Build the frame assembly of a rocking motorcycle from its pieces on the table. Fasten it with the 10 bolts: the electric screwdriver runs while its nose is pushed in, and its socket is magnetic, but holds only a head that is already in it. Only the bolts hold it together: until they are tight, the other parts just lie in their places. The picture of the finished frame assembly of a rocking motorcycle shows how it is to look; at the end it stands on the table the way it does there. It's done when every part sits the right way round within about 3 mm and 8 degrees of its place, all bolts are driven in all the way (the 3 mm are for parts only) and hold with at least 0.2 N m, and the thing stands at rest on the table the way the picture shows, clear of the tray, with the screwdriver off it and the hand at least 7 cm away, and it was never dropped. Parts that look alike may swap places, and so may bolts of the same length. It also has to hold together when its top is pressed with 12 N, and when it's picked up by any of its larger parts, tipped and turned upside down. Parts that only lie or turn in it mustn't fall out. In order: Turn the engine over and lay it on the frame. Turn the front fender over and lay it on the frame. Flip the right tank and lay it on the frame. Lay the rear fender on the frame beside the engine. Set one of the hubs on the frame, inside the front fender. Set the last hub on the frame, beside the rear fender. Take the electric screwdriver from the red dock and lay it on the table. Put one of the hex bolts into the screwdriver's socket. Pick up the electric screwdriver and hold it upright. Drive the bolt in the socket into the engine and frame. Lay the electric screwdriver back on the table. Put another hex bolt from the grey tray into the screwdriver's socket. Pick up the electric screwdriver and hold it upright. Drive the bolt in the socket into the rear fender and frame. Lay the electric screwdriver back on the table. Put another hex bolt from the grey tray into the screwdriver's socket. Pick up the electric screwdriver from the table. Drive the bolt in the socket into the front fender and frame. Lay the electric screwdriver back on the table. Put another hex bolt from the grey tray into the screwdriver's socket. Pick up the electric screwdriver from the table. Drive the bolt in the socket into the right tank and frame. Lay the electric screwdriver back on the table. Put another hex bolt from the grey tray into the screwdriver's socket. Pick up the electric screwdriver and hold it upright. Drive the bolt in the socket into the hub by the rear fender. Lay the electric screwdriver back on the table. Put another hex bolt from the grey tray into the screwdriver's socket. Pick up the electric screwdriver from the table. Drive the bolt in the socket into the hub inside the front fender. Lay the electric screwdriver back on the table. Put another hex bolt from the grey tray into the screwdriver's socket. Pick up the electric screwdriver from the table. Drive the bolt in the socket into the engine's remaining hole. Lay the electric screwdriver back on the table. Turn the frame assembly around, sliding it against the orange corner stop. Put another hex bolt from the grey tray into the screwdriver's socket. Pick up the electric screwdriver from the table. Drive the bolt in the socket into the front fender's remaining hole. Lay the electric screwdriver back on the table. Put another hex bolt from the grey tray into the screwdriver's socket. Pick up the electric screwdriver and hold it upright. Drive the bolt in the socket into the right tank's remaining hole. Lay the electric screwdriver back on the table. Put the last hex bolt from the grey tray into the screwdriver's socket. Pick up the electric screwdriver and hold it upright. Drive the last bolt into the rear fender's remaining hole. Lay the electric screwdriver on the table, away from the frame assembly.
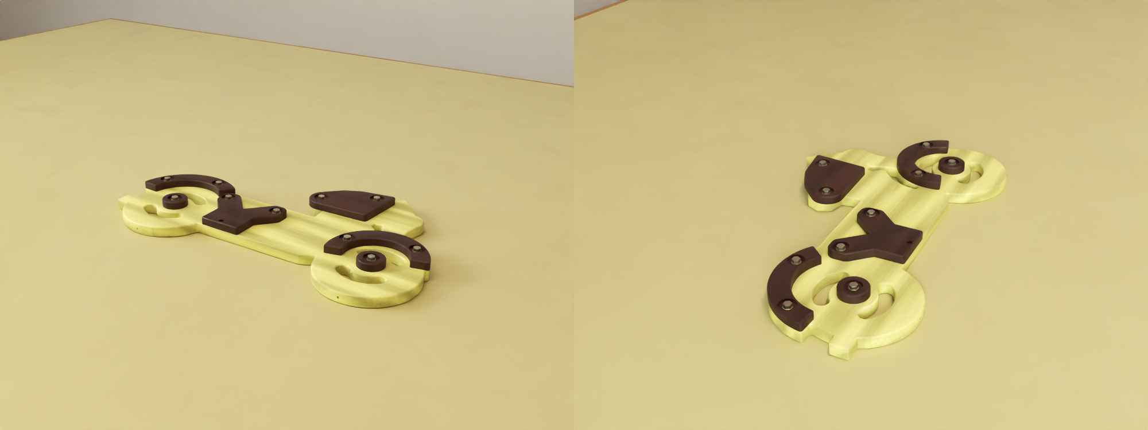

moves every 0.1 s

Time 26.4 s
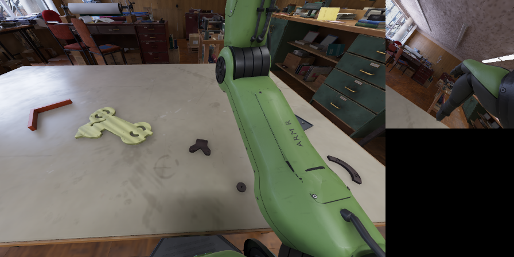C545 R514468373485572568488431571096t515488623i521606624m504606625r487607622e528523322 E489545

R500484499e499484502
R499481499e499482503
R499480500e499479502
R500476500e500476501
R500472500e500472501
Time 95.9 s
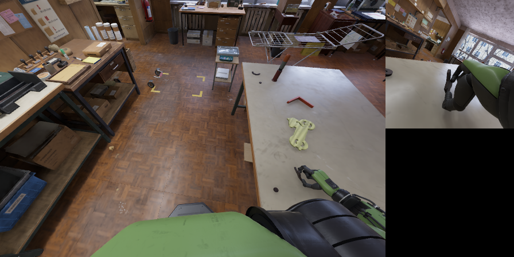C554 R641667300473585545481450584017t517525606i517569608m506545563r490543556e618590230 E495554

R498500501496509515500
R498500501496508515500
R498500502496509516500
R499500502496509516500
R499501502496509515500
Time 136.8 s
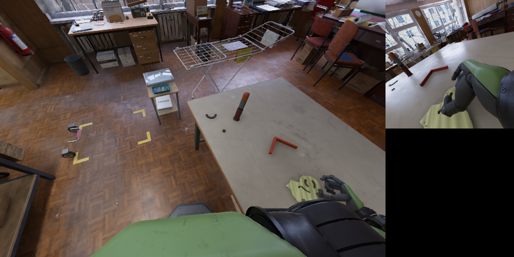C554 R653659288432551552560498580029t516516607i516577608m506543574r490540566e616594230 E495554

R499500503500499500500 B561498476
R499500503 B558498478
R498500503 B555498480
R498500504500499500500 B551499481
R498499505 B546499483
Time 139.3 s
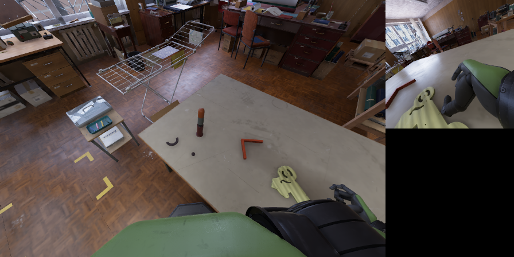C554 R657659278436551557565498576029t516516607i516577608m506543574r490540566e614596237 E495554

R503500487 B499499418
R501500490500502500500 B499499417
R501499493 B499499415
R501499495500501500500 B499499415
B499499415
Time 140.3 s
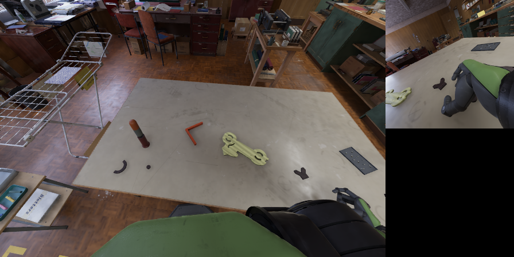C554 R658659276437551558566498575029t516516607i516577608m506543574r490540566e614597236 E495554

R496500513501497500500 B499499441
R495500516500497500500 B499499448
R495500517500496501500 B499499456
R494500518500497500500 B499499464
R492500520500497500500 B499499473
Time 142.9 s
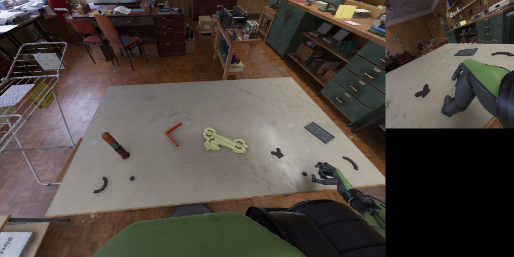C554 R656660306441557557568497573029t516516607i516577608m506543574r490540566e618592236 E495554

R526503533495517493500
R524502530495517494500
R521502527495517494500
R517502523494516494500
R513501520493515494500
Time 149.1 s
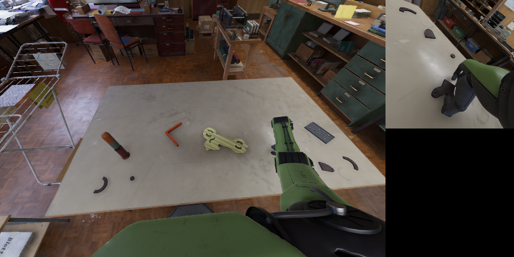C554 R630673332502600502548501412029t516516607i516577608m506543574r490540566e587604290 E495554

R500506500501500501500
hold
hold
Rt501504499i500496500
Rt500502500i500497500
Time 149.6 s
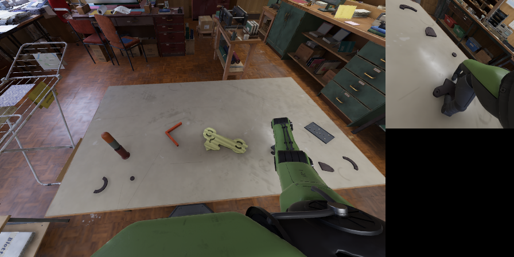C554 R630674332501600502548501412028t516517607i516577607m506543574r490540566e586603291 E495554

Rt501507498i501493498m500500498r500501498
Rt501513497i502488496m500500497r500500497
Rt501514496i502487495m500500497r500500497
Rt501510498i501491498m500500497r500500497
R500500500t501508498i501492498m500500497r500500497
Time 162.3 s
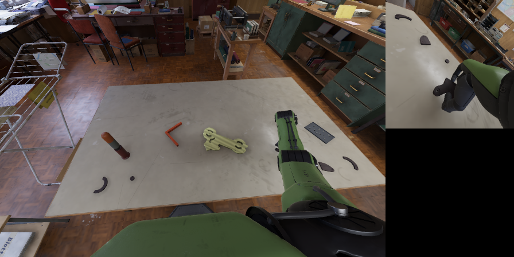C554 R630663332502600497544497410020t517523607i517571608m506545563r490543556e588602291 E495554

R499500503501494501500
R499500505502490502500
R498500507502486502500
R497500508503483502500
R496500509503482502500
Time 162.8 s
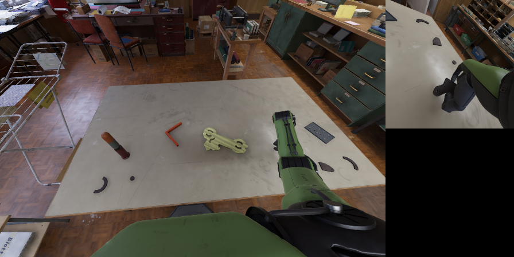C554 R629663336499600501564501423020t517523607i517571608m506545563r490543556e589605286 E495554

R496499509502482502500
R495499509502482502500
R493500508502483502500
R492500508502482501500
R492500507502482501500
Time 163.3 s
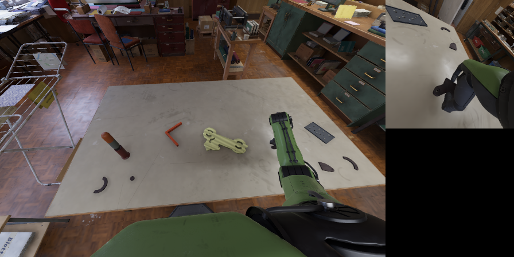C554 R625663340495600503585506448020t517523607i517571608m506545563r490543556e590609280 E495554

R491500506502482501500
R490500506501482501500
R489500505501482501500
R489501504501482500500
R488501504502482500500
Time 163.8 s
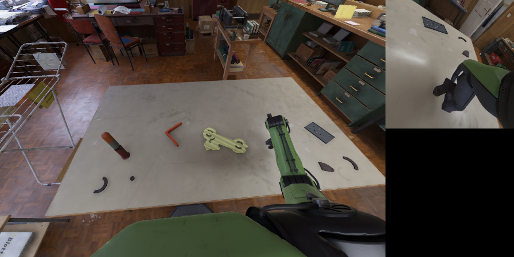C554 R620663342494600503597507478020t517523607i517571608m506545563r490543556e590613273 E495554

R487500504501482500500
R486499503501482500500
R485500503501482500500
R484499502501482499500
R484499501501482499500
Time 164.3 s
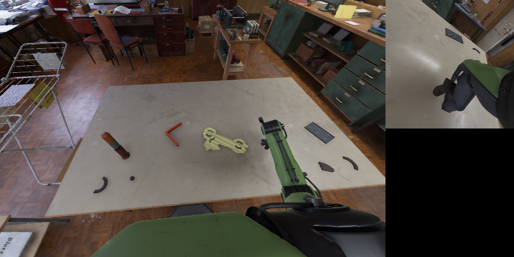C554 R613663343494600502599505511020t517523607i517571608m506545563r490543556e590616265 E495554

R484499501500482499500
R484499500500484499500t499515494
R486498500500486499500
R490499499500490499500
hold
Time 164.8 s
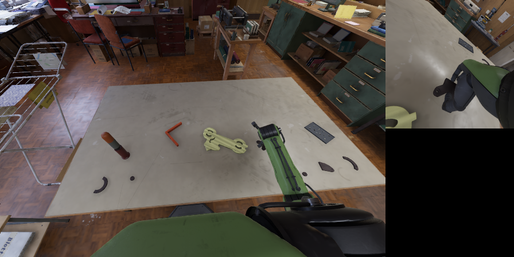C554 R606662343496600501594503535020t516523607i517571608m506545563r490543556e591618259 E495554

hold
R499500501
hold
hold
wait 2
R498500502i502484493 B500500507
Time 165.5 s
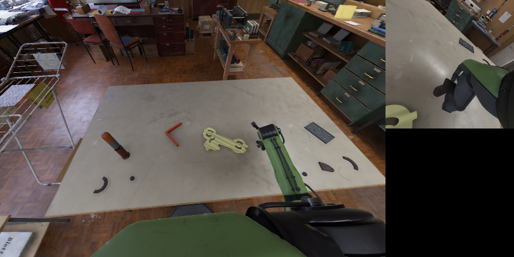C554 R606662343496600501594504535020t516523607i517571608m506545563r490543556e590618259 E495554

R493499506500498501500 B500500522
R484498514500494503500i503484493 B500500541
R476497520500492504500t501515494 B500500555
R475497520501492504500 B500500559
R484498512 B500500553
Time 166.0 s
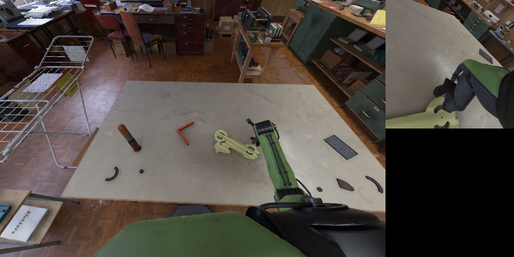C554 R598661349491600501590508543020t516523607i517571608m506545563r490543556e585620264 E495554

R498500500500499500500 B500500539
R512501489500504498500 B500500520
R522502482500507497500
R524503481500508496500
R517502485500506497500
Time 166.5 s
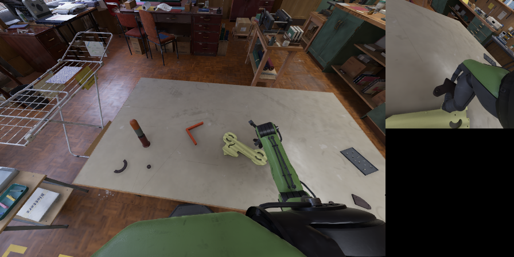C554 R603662345494600501593505537020t517523607i517571608m506545563r490543556e589619261 E495554

R509501492
R503500497
hold
hold
hold
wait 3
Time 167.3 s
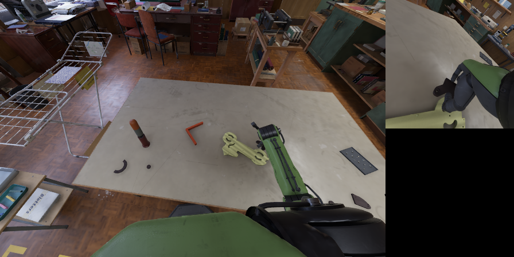C554 R606662343496600501594503535020t517523607i517571608m506545563r490543556e590618259 E495554

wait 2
R499500500500499500500
R495501499500496500500
R490502498500491499500
R485502497500487499500
R482503497500485499500
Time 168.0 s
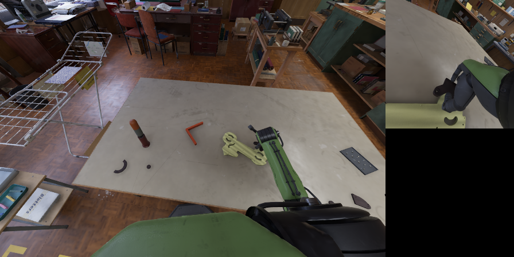C554 R601663342497600501588502548020t517523607i517571608m506545563r490543556e590619256 E495554

R481503497500484499500
R480502496500483498500
R479501495501482498500
R479502495501483498500
R480507496500486499500
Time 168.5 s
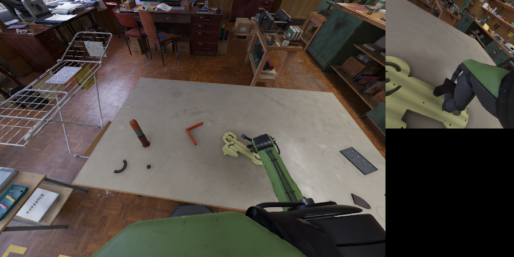C554 R592664340500600501569499572020t517523607i517571608m506545563r490543556e589621249 E495554

R484511497500489500500
R489515498500493501500
R495515499
R498510499499500501500
hold
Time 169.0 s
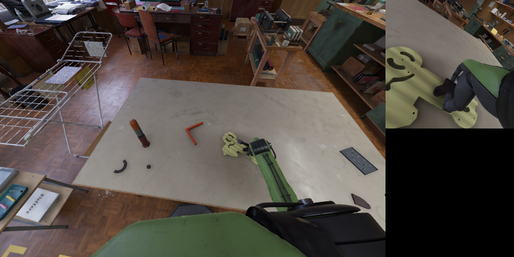C554 R588670339499600500563501578020t517523607i517571608m506545563r490543556e585623246 E495554

R500500500500500500500
hold
R500500500
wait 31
Ri502485493
R499500500t500513495i502486494
R498501500501501501500t500512496i502487495
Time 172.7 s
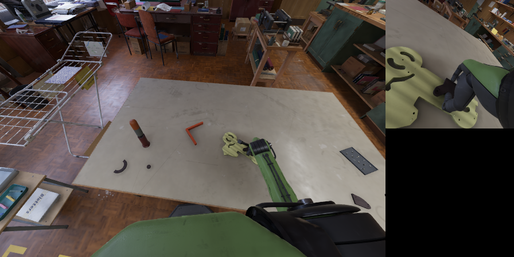C554 R588670339499600500563501578020t516523607i517571608m506545563r490543556e585623246 E495554

R498502499502501502500t500511496i502488495
R498503499
R499502499501501501500t500510496i502489495
R499502500
R500502500
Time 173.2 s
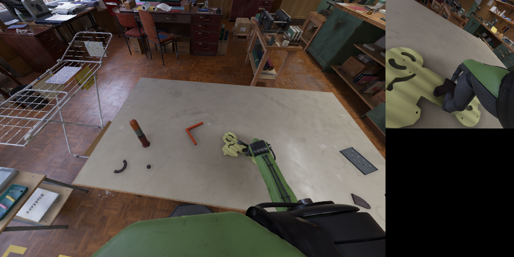C554 R587671338497600502564500577021t516523607i517571607m506545563r490543556e585623245 E495554

R500502500
hold
R500501500
hold
hold
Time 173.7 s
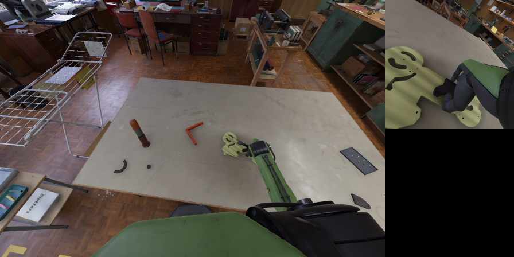C554 R587672338496600502564501577021t516522607i517571607m506545563r490543556e585623245 E495554

R500500500500500500500
hold
hold
Rt500511497
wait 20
Rt500510497i502490496
Rt500509497
Ri501491496
hold
Rt500504499i501495499
Rt501500500i501500500
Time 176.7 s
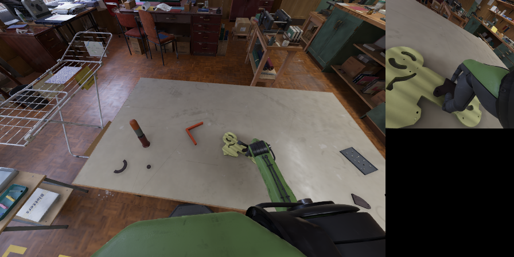C554 R587672338496600502564501577021t516522607i517571607m506545563r490543556e585623245 E495554

Rt500498500i500501500
Ri500502500
hold
hold
Rt500497500i500503500m500499502r500499502
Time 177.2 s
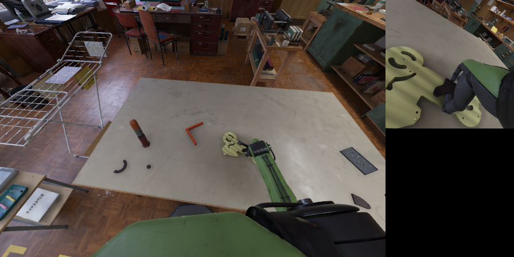C554 R587672338496600502564501577024t516520607i517573607m506545563r490543556e585623245 E495554

Ri499503500m500499506r500499505
Rm500498507r500497506
Rm500499507r500498506
R500497500m500500505r500499505
R500493500500500499500m500501504
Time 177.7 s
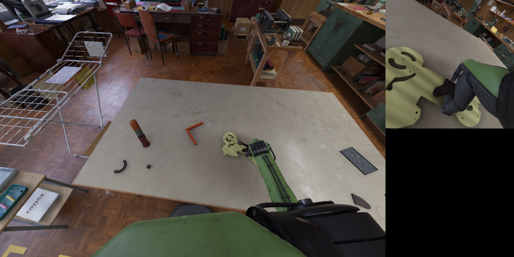C554 R587671338497600502564500577027t516518607i516576607m506543572r490540564e585623245 E495554

R500487500r500500502
R499481500501500498500r500500501
R499479500502499498500
R500479499502498497500
R500484500502498498500
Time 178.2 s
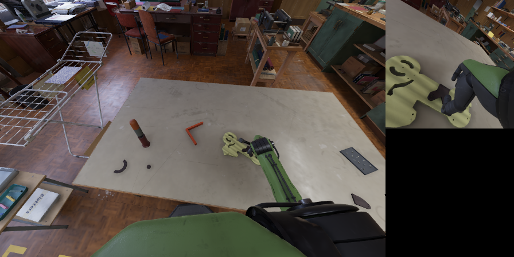C554 R587662338500600505563496578027t516518607i516576607m506544574r490540566e588621244 E495554

R499492500
hold
R500500500
hold
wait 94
R502500498 B500500492
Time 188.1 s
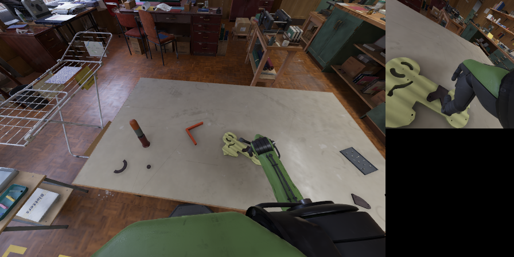C554 R587660338501600506562495578027t516518607i516576607m506544574r490540566e589621244 E495554

R507500494500502499500 B500500478
R516501487500505499500 B500500460
R522502481501507498500 B500500446
R524502478501507498500 B500500436
R521502480501506498500 B500500430
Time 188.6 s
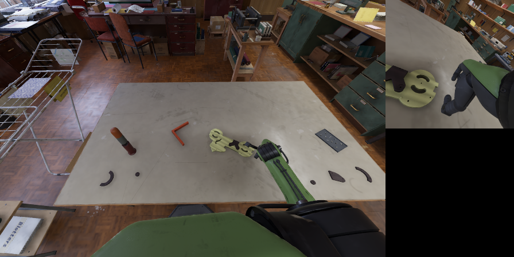C554 R596661330504600506569493572027t516518607i516576607m506544574r490540566e596616241 E495554

R514501486501504499500 B500500429
R507500493 B500500433
R499499501 B500500442
R492499508499498500500 B500500455
R485498515499496501500 B500500470
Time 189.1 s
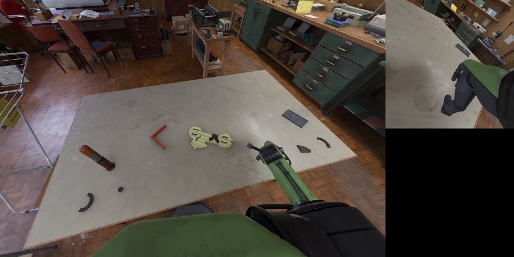C554 R597661330504600506570493571027t516518607i516576607m506544574r490540566e599614238 E495554

R479498520499494501500 B499500487
R476498521499493501500 B494500498
R478498518499493501500 B484500502
R485498511500495501500 B471500501
R493498503 B459500500
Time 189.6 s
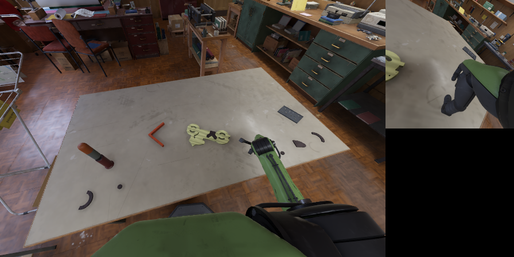C554 R588661337501600505562495578027t516518607i516576607m506544574r490540566e590620242 E495554

B449500500
B442500500
B436500500
B433500500
R500499499 B432500500
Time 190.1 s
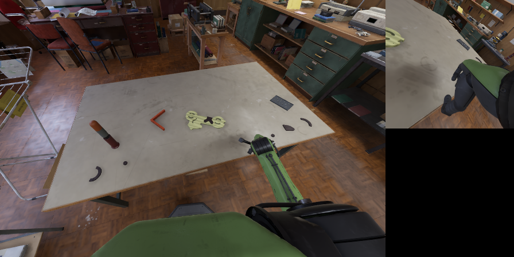C554 R587661338501600505562495578027t516518607i516576607m506544574r490540566e589621248 E495554

B434500500
B438500500
B444500500
B453500500
B462500500
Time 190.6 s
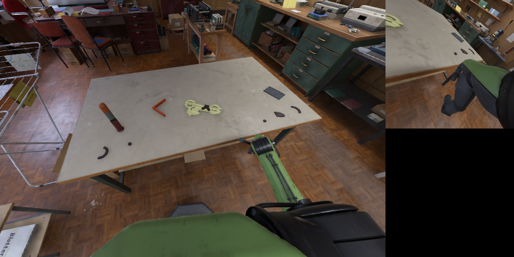C554 R587660339501600506562495578027t516518607i516576607m506544574r490540566e589621247 E495554

B474500500
B486500500
R499501502 B496500502
R497501504499499500500 B501500508
R493500506499498500500 B501500516
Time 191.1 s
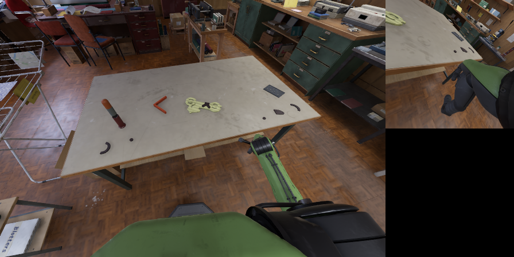C554 R586661339501600505561495579027t516518607i516576607m506544574r490540566e589621244 E495554

R489499508500497501500 B500500525
R487499509500496501500 B500500533
R486499510500496501500 B500500540
R486499511500496501500 B500500547
R486499510500496501500 B500500554
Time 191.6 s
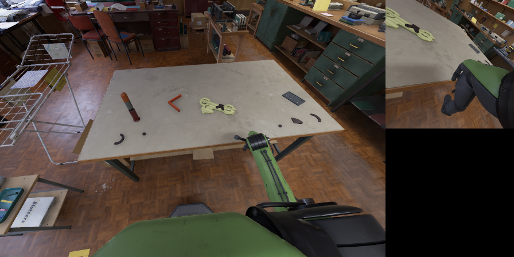C554 R580660344499600505556497583027t516518607i516576607m506544574r490540566e583624247 E495554

R486499508500496501500 B500500561
R487499508500496501500 B500500566
R488500507500496501500 B500500571
R490500506500497501500 B500500575
R491500505500497501500 B500500580
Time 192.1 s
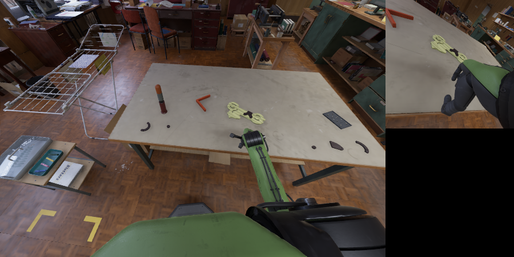C554 R574660347497600505550498586027t516518607i516576607m506544574r490540566e578626250 E495554

R491500505 B500500583
R492499504500498501500 B500500585
R494499503 B500500585
R496499502500499500500 B500500586
R497500501500499500500 B500500587
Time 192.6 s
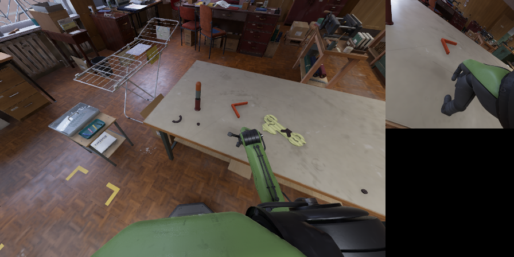C554 R571660349496600504548498588027t516518607i516576607m506544574r490540566e576627251 E495554

B500500586
R500500500 B500500584
R502500499 B500500581
R504500497500501500500 B500500578
R505500496500502500500 B500500574
